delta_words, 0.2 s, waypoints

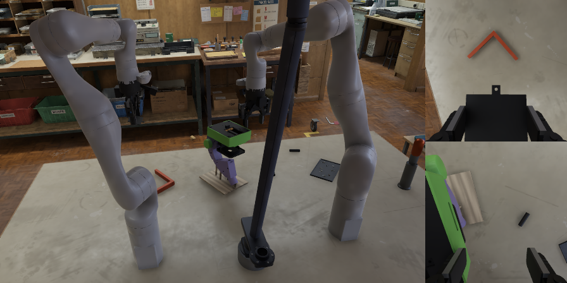R 148 548 1109, -1 100 0, 88 1 47, 67. L -303 482 1041, 0 100 0, 2 0 -100, 63. Camera 813, -2 50 87, 100 3 0

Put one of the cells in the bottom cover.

R right 47 down 33 away 33 cw 6 tipright 1 close 2 L right 0 tipaway 0 close 8
